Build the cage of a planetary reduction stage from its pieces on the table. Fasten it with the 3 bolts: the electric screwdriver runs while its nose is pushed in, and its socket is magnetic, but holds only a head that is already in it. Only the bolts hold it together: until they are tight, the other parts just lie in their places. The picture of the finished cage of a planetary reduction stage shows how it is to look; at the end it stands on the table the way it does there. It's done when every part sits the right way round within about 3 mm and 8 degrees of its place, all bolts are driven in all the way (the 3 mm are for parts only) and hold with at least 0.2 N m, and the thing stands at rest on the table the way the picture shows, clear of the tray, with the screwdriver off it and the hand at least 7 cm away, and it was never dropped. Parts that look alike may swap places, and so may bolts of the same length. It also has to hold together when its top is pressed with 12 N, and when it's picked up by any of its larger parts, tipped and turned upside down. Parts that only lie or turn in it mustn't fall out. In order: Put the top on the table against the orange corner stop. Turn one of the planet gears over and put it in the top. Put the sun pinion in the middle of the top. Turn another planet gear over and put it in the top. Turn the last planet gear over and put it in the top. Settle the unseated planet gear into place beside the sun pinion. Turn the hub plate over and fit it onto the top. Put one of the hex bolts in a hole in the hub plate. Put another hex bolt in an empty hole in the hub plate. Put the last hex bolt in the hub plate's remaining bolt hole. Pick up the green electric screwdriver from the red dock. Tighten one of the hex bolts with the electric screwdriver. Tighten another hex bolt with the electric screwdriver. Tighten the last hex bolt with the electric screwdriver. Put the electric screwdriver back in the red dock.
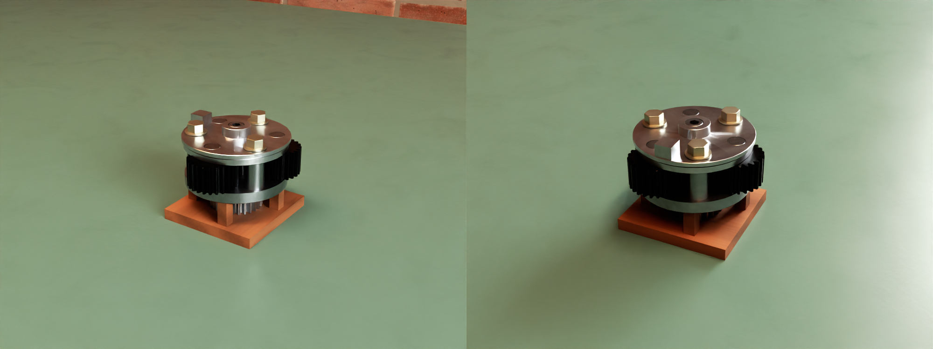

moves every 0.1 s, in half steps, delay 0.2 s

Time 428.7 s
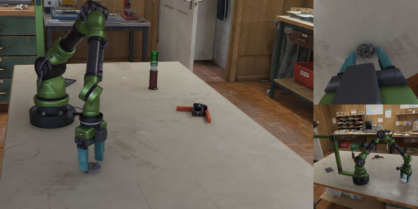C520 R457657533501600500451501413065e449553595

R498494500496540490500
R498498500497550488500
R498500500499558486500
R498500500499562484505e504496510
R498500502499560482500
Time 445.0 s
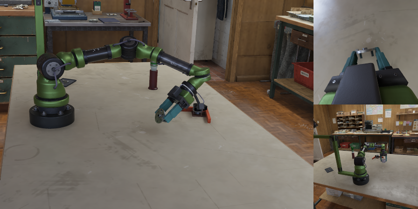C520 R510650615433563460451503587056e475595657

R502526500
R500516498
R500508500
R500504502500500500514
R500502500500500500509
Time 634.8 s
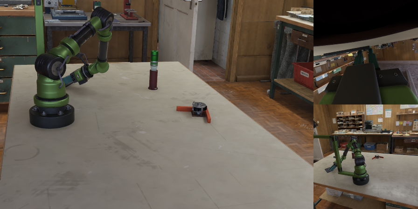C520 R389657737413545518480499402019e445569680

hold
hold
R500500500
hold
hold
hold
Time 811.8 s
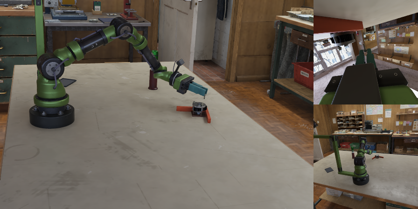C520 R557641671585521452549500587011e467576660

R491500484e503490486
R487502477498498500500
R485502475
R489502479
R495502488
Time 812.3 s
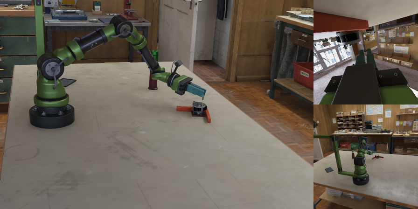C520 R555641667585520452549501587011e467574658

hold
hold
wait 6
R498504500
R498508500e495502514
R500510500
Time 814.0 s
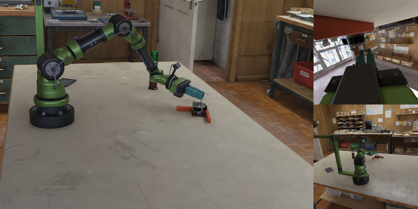C520 R553643665585520452549501587011e466572658

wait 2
R500502500
R500504500
R500504500
hold
R500502500
R500504500
hold
R500506500
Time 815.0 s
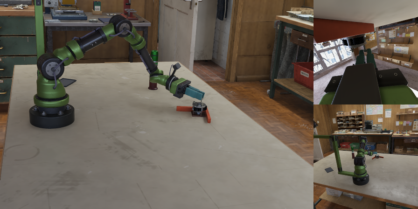C520 R553643665585520452549501587011e466573659

hold
R500500500
hold
hold
hold
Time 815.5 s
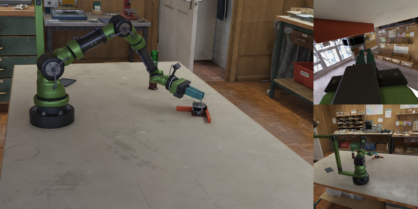C520 R553643665585520452549501587011e466573659

hold
hold
hold
hold
hold
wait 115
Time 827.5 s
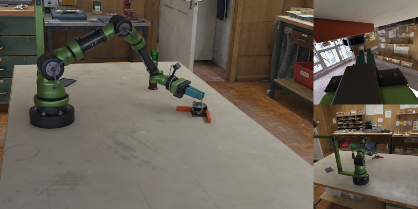C520 R553643665585520452549501587011e466573659

hold
hold
hold
hold
hold
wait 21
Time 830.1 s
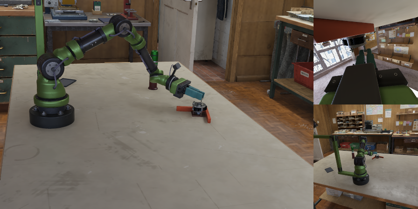C520 R553643665585520452549501587011e466573659

hold
hold
R500498500e496498506
R498496502e489494512
R498496502
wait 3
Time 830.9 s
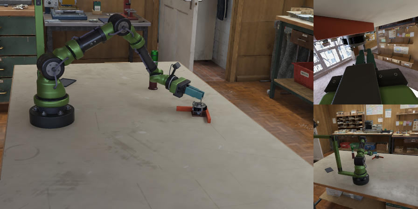C520 R553643665585520452549501587011e465572660

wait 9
R500500500502500500500
R502500500506500508500
R504500498511500521500
R506502496515500527500
R506504496515500527500
R502504498509500516500
R500504500504498506500
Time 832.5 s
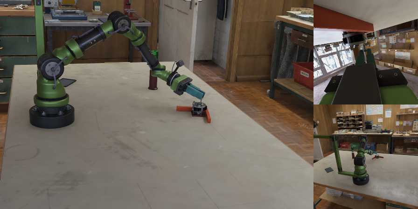C520 R554643665581537455549500587011e465568653

R500506500
R502504500500500500500
R502504498
R502502498
hold
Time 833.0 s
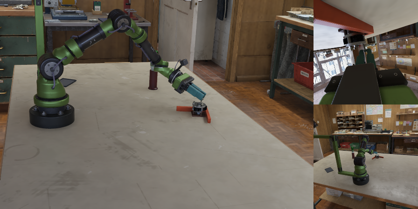C520 R554644664580542456548500588011e465567652

R502502498
hold
hold
R500498500496500494500
R498498500493500486500
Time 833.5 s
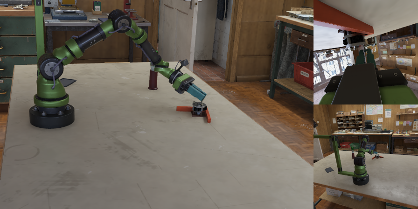C520 R555644664579542456548500588011e466567652

R496500502491500482500
R494502502491500482500
R494502502489500483500
R494502502489500483500
R496500500493502488500
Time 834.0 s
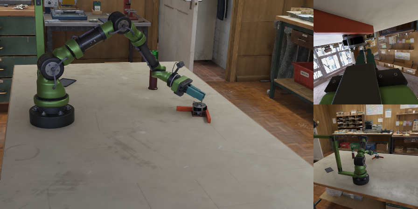C520 R554644665584530454548500588011e465570657

R498500500
hold
hold
hold
hold
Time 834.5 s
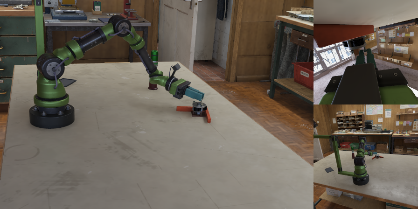C520 R553644665586520452548500587011e465573661

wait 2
R500502500
hold
R500504500
R500506500
hold
R498502500
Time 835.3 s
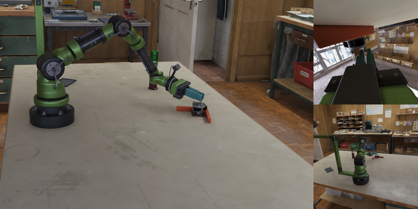C520 R553645665586520452549500587011e465574661

R500502500
hold
hold
hold
hold
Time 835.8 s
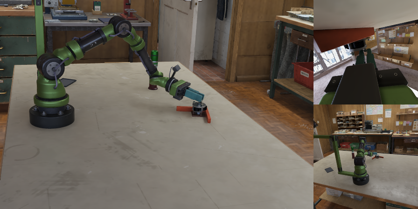C520 R553645665586520452549501587011e465574661

hold
hold
hold
hold
R500500500500500500514
R500500500500500500510
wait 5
R500494500
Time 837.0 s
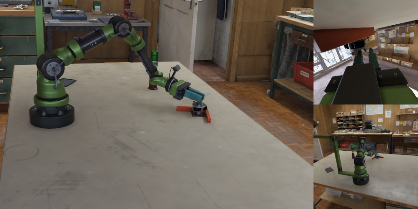C520 R553645665586520452549501587021e465574661

R498488500
R498480500
R500474500
R502474498
R500484498
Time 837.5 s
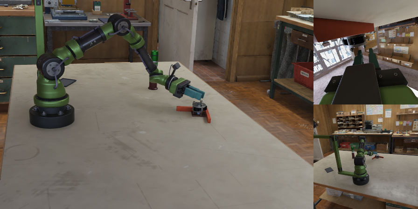C520 R553642665586520452549500587021e464572661

R500492500
hold
hold
hold
hold
hold
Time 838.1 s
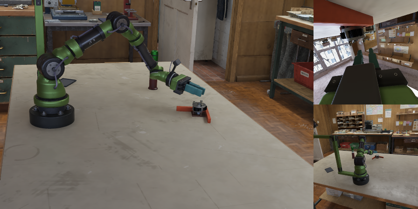C520 R553639665586520452549501587021e463570660

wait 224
R498492500502500500500
R498480500504500500504
R494468508512506501500
R487462517522514503511
R479460531532520507500
R470462539538524512513
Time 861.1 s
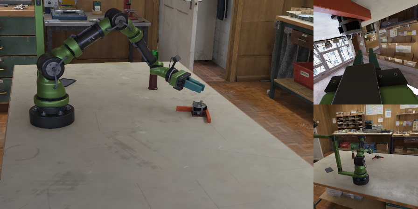C520 R552634666584524451551495586021e462567659

R466466546537526516500
R466470550535528520507e496494498
R464472552531528525500
R460476548527528529507
R456476552527528531500
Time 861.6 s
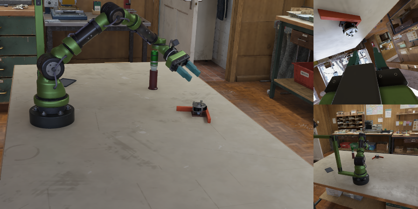C520 R544625678566551445572478566046e458561658

R453474554527530531506
R453474556527534527500
R453476558529536521505
R449478560533536516500
R447480560536536510500
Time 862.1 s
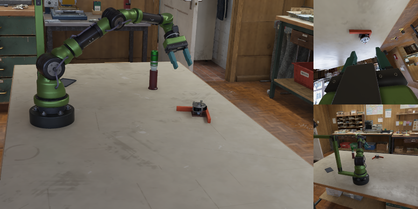C520 R530618694530581449593487535064e459570668

R449482560538538506500
R451486558538538500504
R453492556538536496500
R453496554538534492500
R456496552537532490500e492442446
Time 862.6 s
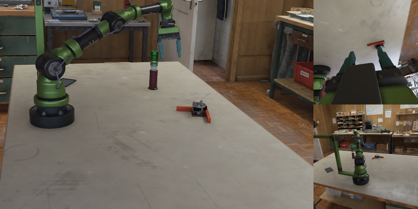C520 R518614709514594470599486501068e457572671

R456496550539530488500
R456498548539530490500
R454498546540532494500
R452500546542534498500
R452502546542534500500
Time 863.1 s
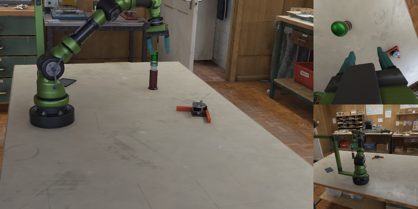C520 R505613723519598503591483463068e454555655

R458504542536530502500
R466504536532526501500
R477506527524520501500
R487508515514512501500
R494508506
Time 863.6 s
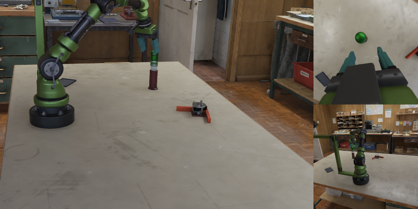C520 R495614733522594526579498439068e450549649

R498504502502502500500
R500500500
hold
hold
hold
hold
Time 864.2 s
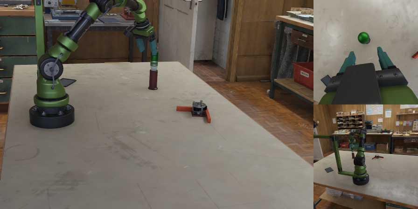C520 R494615734523593529577501436068e449548648

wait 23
R504504504
R510512510
R517524519
R525538529
R530542537
R532542540
R527538529e525542529
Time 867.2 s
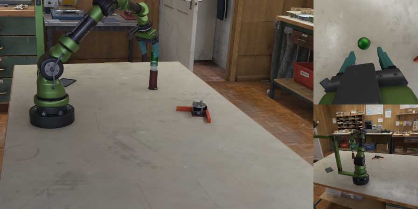C520 R497620738523593529577501436068e453553652

R515530517
R508524508
R504520506
R502516504
R500508502
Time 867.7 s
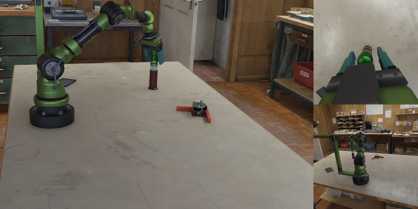C520 R503629745523593529577501436068e458562659

hold
hold
R502500500500500500460
R500500500500500500460
R500502500500500500460
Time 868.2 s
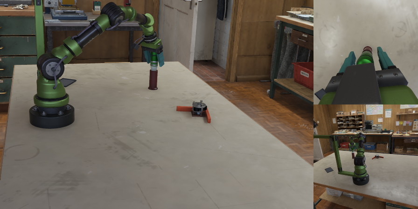C520 R503631745523593529577501436068e458563659

R500500500500500500460
R500500500500500500460
R500500500500500500460
hold
hold
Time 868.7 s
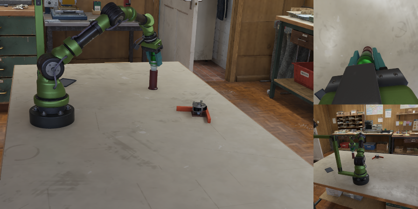C520 R503632746523593529577501436041e458563659

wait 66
R500498500
R500488500
R500472500
R500450500
R500434502
R500426502
R498424502
R500428500
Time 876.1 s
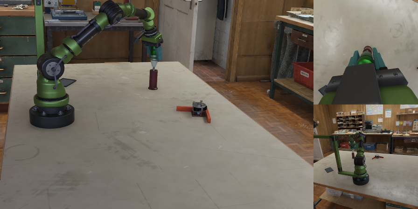C520 R503623746523593529577501436041e456560659

R504434496
R517452485500504500500
R529472473500508500500
R546486458498512500500
R561492445498514502500
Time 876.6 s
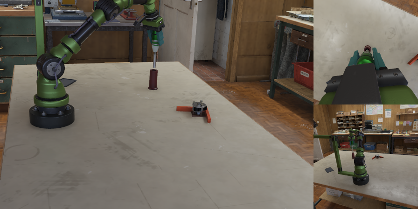C520 R504605745523593529576501435041e453557660

R567498431500518502500e523504469
R570502423500520500500
R572502419498520500500
R574498419498520500500
R572498417500520500500
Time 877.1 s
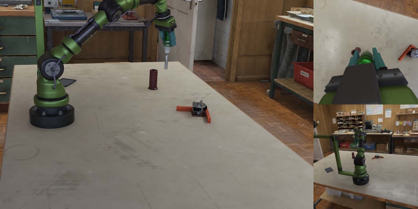C520 R520604729526593525566501425041e457558654

R566498413500520500500
R560498409500520500500
R556498408500520500500
R552498404500522498500
R549500402500522498500e510500456
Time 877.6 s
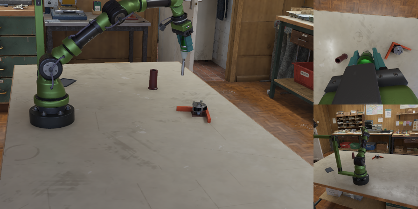C520 R538604706530593519551501414041e461559646

R545498402500520498500
R540500404500518500500
R534508411500518500500
R528522423500516498500
R517536445500512498500
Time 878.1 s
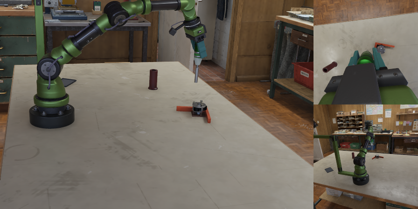C520 R551604680534593513534501406041e464559635

R510542464
R503540484500502500500
R500528494
R498512500
hold
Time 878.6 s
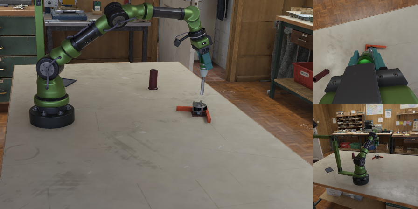C520 R555614667536593510525501403041e464559628

hold
hold
hold
hold
hold
hold
R500498500
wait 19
R500500500
R502506496
R502512494
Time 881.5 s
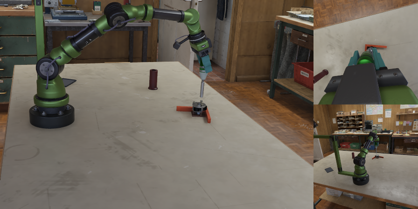C520 R555615667536593510525501403041e464559627

R500512496
R500508498
R500504498
R500504498
R500502502
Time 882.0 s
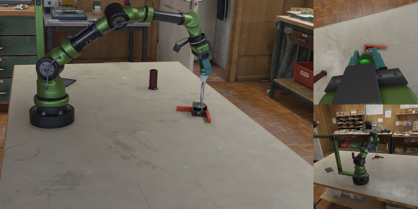C520 R556618666536593510525501403041e465559627

R502502502
R500502498
hold
R496502496
R494500498
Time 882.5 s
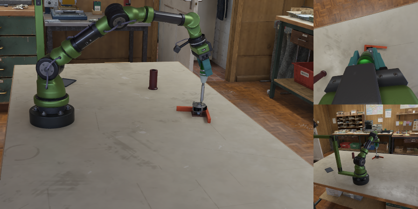C520 R556619666536593510525501403041e465560627

R496500500
R498500504
R500500504
R502500504500500502500
R504500500
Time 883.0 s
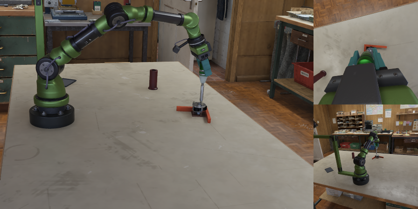C520 R555619666537593510525500403041e464559626

R504496498
R502496498
R500498498
R498498498
R498496500
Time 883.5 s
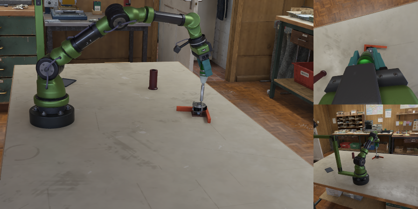C520 R556619666535593510525501403041e465560627

hold
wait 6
R500500500
R500504500
R498510500
R498512500
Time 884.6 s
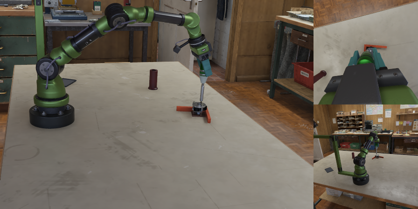C520 R556619666536593510525501403041e465560627

R500516500
R500520500
R500522500
R500524500
R500528500
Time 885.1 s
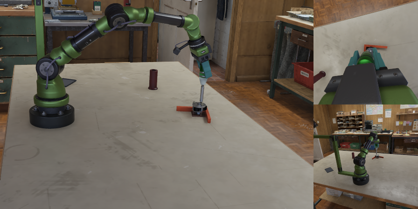C520 R555621666536593510525501403041e465560626

R500530500
R500532500
hold
R500532500
R500534500
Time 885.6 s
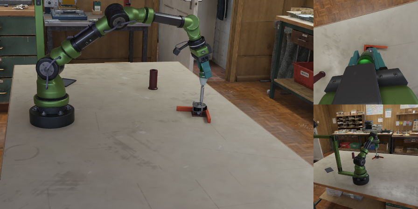C520 R555621666536593510525501403041e465560627

hold
hold
hold
R500534500
hold
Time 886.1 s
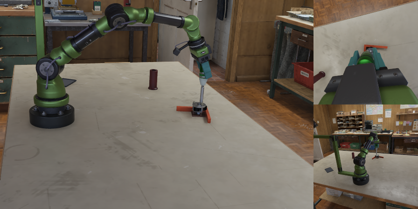C520 R556621666536593510525501403041e465560627

hold
hold
R500534500
hold
hold
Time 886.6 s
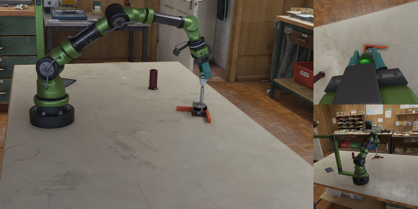C520 R556622666536593510525501403041e465560627

R500534500
hold
hold
hold
R500534498
